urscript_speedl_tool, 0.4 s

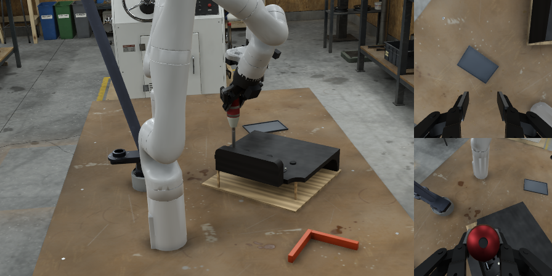R 55 550 1579, -31 82 49, 85 0 53, 37. L 156 612 2023, 0 100 0, -62 0 -78, 50. Camera 814, -2 38 92, 100 4 0

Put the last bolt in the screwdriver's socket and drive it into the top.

speedl(in_tool([0.007, -0.001, -0.006, 0.00, 0.00, 0.00]), a=5) # right
rq_move(173) # right
speedl(in_tool([0.000, 0.000, 0.000, 0.00, 0.00, 0.00]), a=5) # left
rq_move(106) # left
